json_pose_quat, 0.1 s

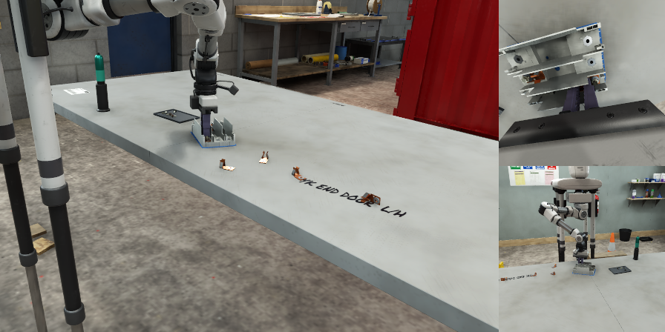R 606 -87 795, 0 0 -100, -43 -90 0, 9. Base. Camera -193 -1081 1210, 65 65 -38, 72 -69 4
{"arm": {"position": [0.606, -0.087, 0.795], "rotation": [0.002, 0.976, -0.218, -0.001], "gripper": 0.009}, "base": [0.000, 0.000, 0.000]}

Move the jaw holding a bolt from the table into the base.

{"arm": {"position": [0.605, -0.086, 0.794], "gripper": 0.024}}
